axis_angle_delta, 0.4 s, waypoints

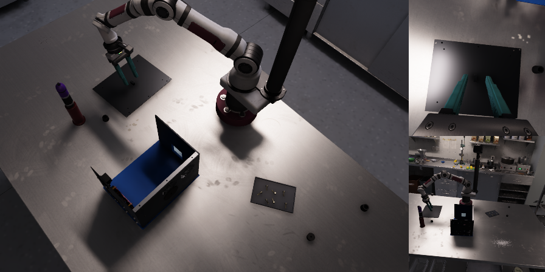R 245 -362 47, -4 34 -94, 99 12 0, 42. Camera 618 413 1078, -35 -33 -88, -73 68 4

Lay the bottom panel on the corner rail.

position: -0.1 0.0 -2.1; rotation: -0.17 -0.12 -0.98 0.5
